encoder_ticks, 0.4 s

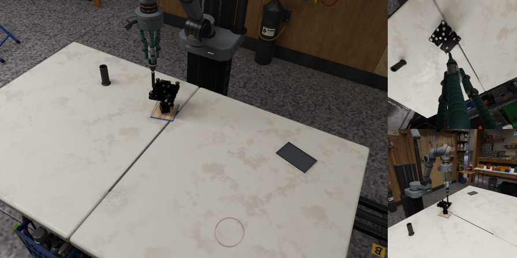R joints -18 24 20 61 -42 124 123, 561 12 336, -1 1 -100, -14 99 1, 32. Torso joints 687. Base. Camera 1547 648 1098, -65 -29 -71, -44 90 4
1847,2320,2277,2742,1566,3455,3444,32,687,0,0,2048

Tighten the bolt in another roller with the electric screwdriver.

1832,2361,2277,2797,1614,3368,3466,1,687,0,0,2048
